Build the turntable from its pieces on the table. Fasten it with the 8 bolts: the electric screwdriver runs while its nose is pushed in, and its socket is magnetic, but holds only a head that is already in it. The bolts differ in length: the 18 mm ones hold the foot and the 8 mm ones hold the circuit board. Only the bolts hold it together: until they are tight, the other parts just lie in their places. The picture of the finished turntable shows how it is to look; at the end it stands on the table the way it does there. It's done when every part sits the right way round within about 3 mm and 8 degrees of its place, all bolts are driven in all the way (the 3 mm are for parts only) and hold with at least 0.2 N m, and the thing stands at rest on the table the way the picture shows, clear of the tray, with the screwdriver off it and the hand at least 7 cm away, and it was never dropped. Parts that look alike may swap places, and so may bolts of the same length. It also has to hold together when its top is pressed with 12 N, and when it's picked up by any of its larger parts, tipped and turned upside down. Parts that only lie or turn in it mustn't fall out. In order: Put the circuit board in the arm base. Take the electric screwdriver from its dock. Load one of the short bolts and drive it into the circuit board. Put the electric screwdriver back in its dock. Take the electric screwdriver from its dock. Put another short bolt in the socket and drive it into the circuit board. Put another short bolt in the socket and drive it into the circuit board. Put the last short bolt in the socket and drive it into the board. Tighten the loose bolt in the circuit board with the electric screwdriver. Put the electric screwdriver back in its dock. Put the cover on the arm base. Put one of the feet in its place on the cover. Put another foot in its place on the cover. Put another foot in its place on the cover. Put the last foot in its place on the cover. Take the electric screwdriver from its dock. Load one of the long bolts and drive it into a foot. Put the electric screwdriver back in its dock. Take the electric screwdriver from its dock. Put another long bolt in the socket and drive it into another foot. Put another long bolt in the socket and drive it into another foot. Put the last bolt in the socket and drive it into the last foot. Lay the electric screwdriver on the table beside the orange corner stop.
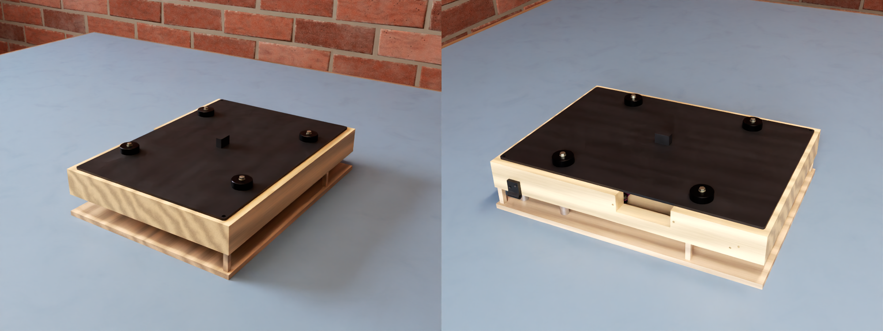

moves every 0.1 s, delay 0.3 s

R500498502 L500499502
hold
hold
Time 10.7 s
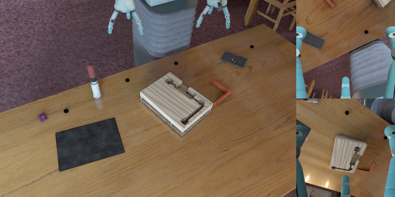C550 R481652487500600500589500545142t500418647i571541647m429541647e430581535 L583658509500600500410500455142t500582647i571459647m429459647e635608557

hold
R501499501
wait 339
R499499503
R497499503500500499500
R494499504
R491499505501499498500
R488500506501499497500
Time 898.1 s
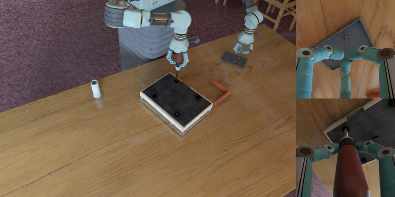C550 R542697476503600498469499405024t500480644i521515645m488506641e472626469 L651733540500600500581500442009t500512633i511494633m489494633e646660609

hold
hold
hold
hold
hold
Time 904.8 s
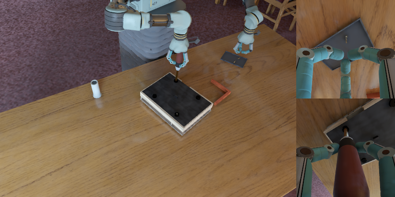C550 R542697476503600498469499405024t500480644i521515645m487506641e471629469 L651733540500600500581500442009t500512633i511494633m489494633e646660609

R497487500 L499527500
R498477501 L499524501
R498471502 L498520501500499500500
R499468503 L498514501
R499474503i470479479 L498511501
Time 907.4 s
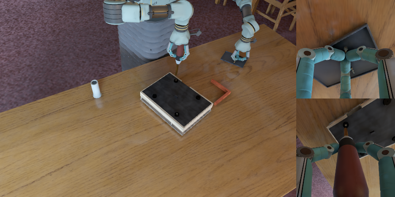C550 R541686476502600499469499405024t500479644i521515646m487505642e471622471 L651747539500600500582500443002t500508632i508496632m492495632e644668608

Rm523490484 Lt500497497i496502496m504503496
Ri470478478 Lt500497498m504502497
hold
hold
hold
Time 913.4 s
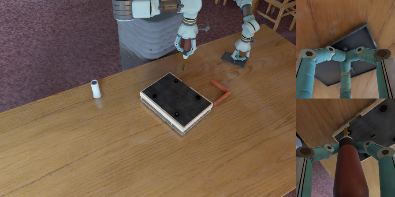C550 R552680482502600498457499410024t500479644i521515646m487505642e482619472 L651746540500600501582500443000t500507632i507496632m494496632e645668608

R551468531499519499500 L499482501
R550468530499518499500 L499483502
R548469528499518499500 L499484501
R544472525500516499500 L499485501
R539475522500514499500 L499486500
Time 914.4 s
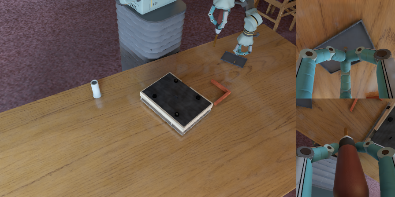C550 R592658504501600497420499440024t500479644i521515646m487505642e522606495 L651736540500600501582500443000t500507632i507496632m494496632e646662609

R503496503
L498498500
hold
hold
hold
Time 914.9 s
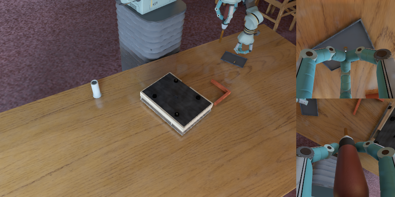C550 R598655508502600496415499447024t500479644i521515646m487505642e528604502 L651734540500600501582500443000t500508632i507496632m494496632e646661609

hold
hold
hold
hold
hold
hold
Li494503495
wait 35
Li494504495
hold
hold
Ri470477478 L498491500499501500500
L497482500498502500500
R498498502 L494478498496506500500
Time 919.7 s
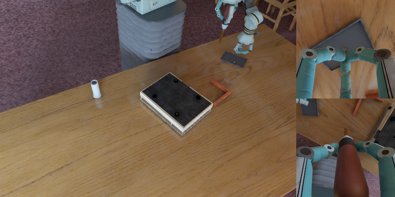C550 R598655508502600496415499447024t500479644i521515646m487505642e528604502 L651734540500600501582500443000t500508632i507496632m494496632e646661609

R499497503 L491480497493511501500
R499497504 L488486495491516501500
R499497504 L487489494489519502500
R499497504i470478478 L485490493488521502500
R499497504 L485490494487521502500
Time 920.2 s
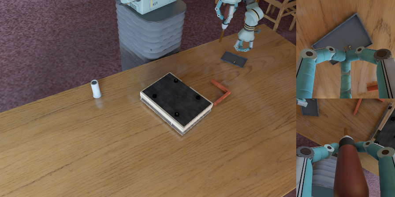C550 R599655508502600496415499447024t500479644i521515646m487505642e528604502 L649728539499600496578498437000t500508632i507496632m494496632e647658611

R499497504 L485490494487522502500
R499496504 L485491494487521502500
R499496504500501500500 L485491493487521502500
R499496504 L484492492486521501500
R500497505 L484492492486521500500
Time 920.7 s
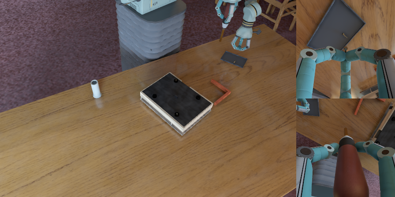C550 R599655509502600496415499447024t500479644i521515646m487505642e529604503 L644724536493598480557487419000t500508632i507496632m494496632e647659618

R500497506 L484492493485521499500
R500497507 L484492494485520498500
R500497506 L485491494484520497500
R500497506 L485491494484519497500
R500498505 L485490493484519496500
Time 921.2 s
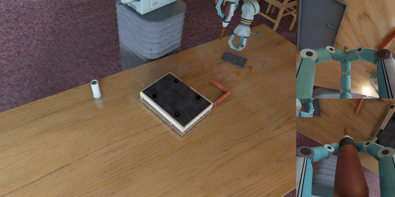C550 R600654511501600496415499447024t500479644i521515646m487505642e530604504 L638722532484592465531471409000t500508632i507496632m494496632e647661623

R500499505 L485491493484518496500
R500500505500501499500 L485491493484518496500
R499500505 L485491493483518495500
R499501504 L485491493483518495500
R498501503 L485491493483517494500
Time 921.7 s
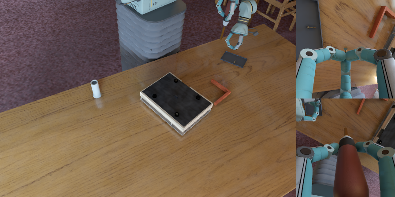C550 R601654513501600496415499447024t500479644i521515646m487505642e531604505 L632718529478584450505450413000t500508632i507496632m494496632e647664628

R498502502 L485491493483517493500
R498502502 L485491493482516492500
R498502501 L485491493481515492500
R498501501 L485492492481514491500
R498501501 L485492492481514491500
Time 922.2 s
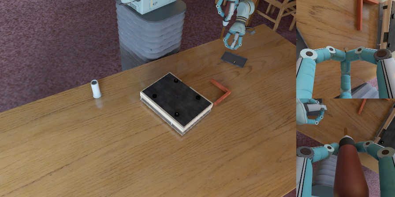C550 R601655515502600496414499448024t500479644i521515646m487505642e531604505 L626715525470573439481432429000t500508632i507496632m494496632e646667632

R498501501 L485492492481514490500
R498501501 L485492493481513490500
R498501501 L485492493481512490500
R498501500 L484491492481512490500
R497501500 L484492492480512490500
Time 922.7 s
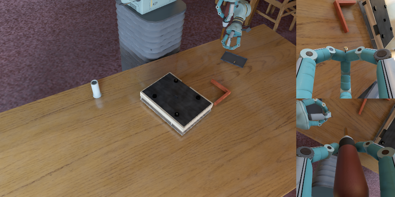C550 R601657515502600496415500448024t500479644i521515646m487505642e531605504 L620712522465559428459421455000t500508632i507496632m494496632e645671635

R497501500 L484491491480511489500
R498501500 L485492492480510488500
R498501501 L484491492480508488500
R498501501500500500500 L484491492480508488500
L484492492479507488500
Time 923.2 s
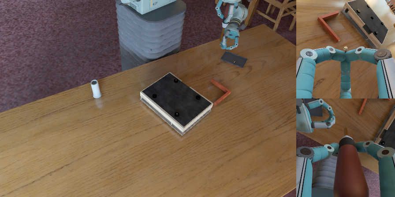C550 R601658515502600496414500448024t500479644i521515646m487505642e531606504 L615708519460544420442420485000t500508632i507496632m494496632e643676636

R498500500 L484491492479506487500
L484492493480506487500
R499500500 L485492493481506488500
L487492494483505490500
L488493494485505491500
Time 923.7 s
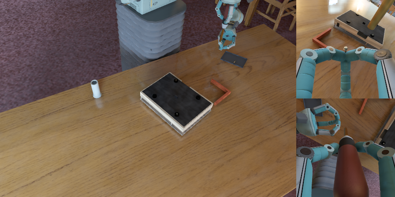C550 R601659515502600496415499448024t500479644i521515646m487505642e531607503 L609705515457527414429431513000t500508632i507496632m494496632e640684636

R498499501 L490494495487504492500
L492495496490503494500
R497499501 L493497497493502496500
L495497499495501497500
hold
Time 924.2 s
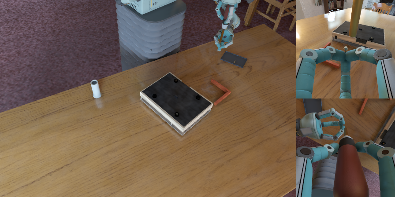C550 R601660515502600496415499448024t500479644i521515646m487505642e531607503 L605702513454514412422446532000t500508632i507496632m494496632e636694635

hold
L498498500500500500500
hold
hold
R498498500
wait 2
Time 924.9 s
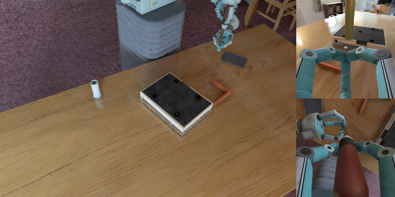C550 R601660515502600496414499448024t500479644i521515646m487505642e531607503 L603702512453511412421450536000t500508632i507496632m494496632e634697634

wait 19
R500501500500503500500
R502503498501505500500
R503506498501506500500
R502506499500505500500
R500506500
R498504501
R497502501
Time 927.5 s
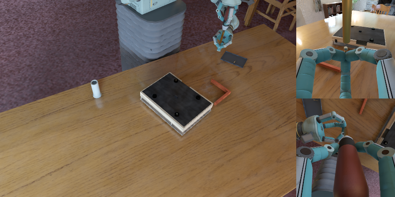C550 R602661514501600496412500452024t500479644i521515646m487505642e532608503 L603702512453511412421450536000t500508632i507496632m494496632e634697634

R497500500
hold
hold
hold
hold
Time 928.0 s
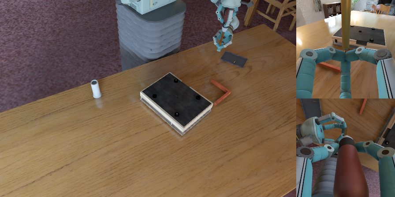C550 R602664514501600496411499454024t500479644i521515646m487505642e533610503 L603702512453511412421450536000t500508632i507496632m494496632e634697634

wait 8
R498498501
R498500501
R498501501
hold
hold
hold
hold
R498495501
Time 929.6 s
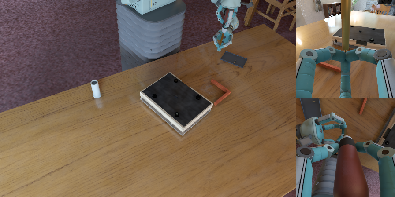C550 R602664514501600496411499454024t500479644i521515646m487505642e533610503 L603702512453511412421450536000t500507632i507496632m494496632e634697634

R498492501
R498489501
R498486501
R498482501
R498480501t499521489 Lt500496498i496502497
R498481501t499521489m523491484 Lt500496497i496502497m505502497
R498484501 Lt500496497i495502496
